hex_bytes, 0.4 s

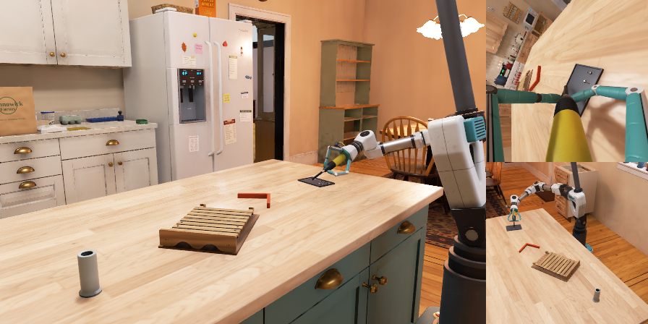R 362 402 1702, -81 47 -35, 44 88 18, 20, tips 0 -17 166, 15 7 166, -14 7 166. Base. Camera 446, 0 20 98, 100 1 0

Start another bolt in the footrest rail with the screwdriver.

7FC663710800800800F85800800800800800800800800800800800800
